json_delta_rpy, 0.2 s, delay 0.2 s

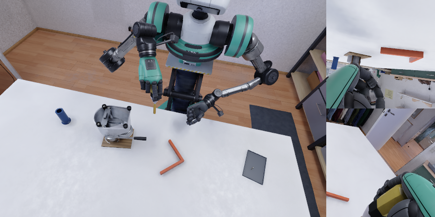R 499 -102 357, 15 4 -99, 89 44 16, 26, tips 15 23 124, 23 65 125, 7 64 125, -10 44 56, -22 42 51. L 437 76 130, 93 -17 32, -10 72 69, 0, tips 17 -41 106, 19 -53 107, 7 -45 63, -10 -43 56, -22 -42 51. Base. Camera 925 -1 851, -60 -9 -80, -22 97 5

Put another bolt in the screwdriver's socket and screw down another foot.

{"right": {"position": {"x": -3.3, "y": 6.9, "z": -2.2}, "grip": 0.12}, "left": {"position": {"x": 6.7, "y": -16.6, "z": 3.1}, "rotation": {"roll": -6.2, "pitch": 2.7, "yaw": 4.1}}}
